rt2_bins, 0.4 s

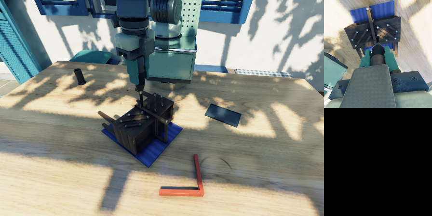R 428 -57 272, 0 0 -100, 87 -49 0, 32. Camera 816 61 502, -74 -9 -66, -14 99 1

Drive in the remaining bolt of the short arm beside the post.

0 127 127 112 128 128 128 194
